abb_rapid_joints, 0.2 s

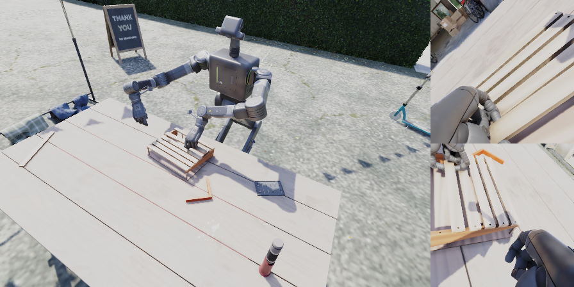R joints 58 41 -38 74 81 -87 -25, 535 -265 128, -27 4 -96, 64 76 -15, 27, tips 16 18 107, 16 76 108, 6 44 74, -10 41 66, -21 39 59. L joints 92 25 -112 107 41 -71 97, 492 57 71, 3 4 -100, -100 1 -3, 11, tips 17 -29 106, 18 -65 107, 6 -45 63, -10 -43 56, -22 -42 51. Torso joints 273. Base. Camera 1237 714 948, -64 -42 -65, -59 81 5
T_ROB_R: MoveAbsJ [57.9,40.8,-37.8,74.3,81.3,-87.1,-25.2], vmax, fine, tool0;
T_ROB_R: g_MoveTo 27.3;
T_ROB_R: Set_thumb [15.8,17.5,106.7];
T_ROB_R: Set_index [16.1,75.8,108.1];
T_ROB_R: Set_middle [6.2,43.9,74.2];
T_ROB_R: Set_ring [-10.2,40.5,65.7];
T_ROB_R: Set_little [-21.0,38.7,59.4];
T_ROB_L: MoveAbsJ [92.1,24.9,-112.2,107.1,40.7,-71.2,97.4], vmax, fine, tool0;
T_ROB_L: g_MoveTo 11.2;
T_ROB_L: Set_thumb [16.9,-28.5,106.4];
T_ROB_L: Set_index [18.1,-64.5,107.2];
T_ROB_L: Set_middle [6.2,-45.0,62.6];
T_ROB_L: Set_ring [-10.0,-42.8,56.1];
T_ROB_L: Set_little [-21.7,-41.8,50.6];
Set_torso [272.8];
Set_base [0.0,0.0,0.0];

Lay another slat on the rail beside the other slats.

T_ROB_R: g_MoveTo 27.8;
T_ROB_R: Set_thumb [15.9,16.9,106.7];
T_ROB_R: Set_index [15.8,75.9,108.1];
T_ROB_R: Set_middle [6.2,43.9,73.5];
T_ROB_R: Set_ring [-10.2,40.6,65.6];
T_ROB_R: Set_little [-20.8,38.7,59.4];
T_ROB_L: MoveAbsJ [92.0,24.7,-112.1,106.8,40.8,-71.1,97.3], vmax, fine, tool0;
T_ROB_L: g_MoveTo 0.0;
T_ROB_L: Set_thumb [15.9,-30.5,104.4];
T_ROB_L: Set_index [18.1,-60.5,105.2];
T_ROB_L: Set_middle [6.3,-44.8,63.2];
T_ROB_L: Set_ring [-10.1,-43.0,55.9];
T_ROB_L: Set_little [-21.3,-41.8,50.5];
Set_base [-0.1,0.1,0.0];
